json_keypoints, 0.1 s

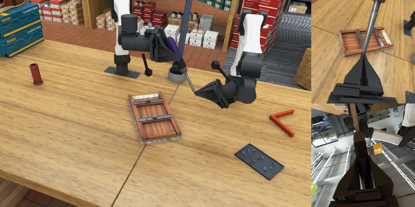R 384 86 314, -12 99 5, -99 -12 4, 28. L 366 173 174, 15 -81 -56, -98 -19 1, 1. Camera 1211 289 725, -77 -26 -59, -34 94 3
{"right": {"points": [398.5, -33.3, 307.7, 407.8, 88.6, 313.0, 360.1, 82.6, 315.2]}, "left": {"points": [348.1, 270.3, 242.0, 355.6, 170.9, 174.3, 376.7, 175.0, 174.2]}}

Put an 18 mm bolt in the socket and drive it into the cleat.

{"right": {"points": [385.7, -34.0, 309.2, 402.7, 86.3, 312.7, 364.9, 85.5, 316.4]}, "left": {"points": [347.9, 270.3, 242.0, 356.3, 171.1, 174.3, 375.9, 174.8, 174.2]}}
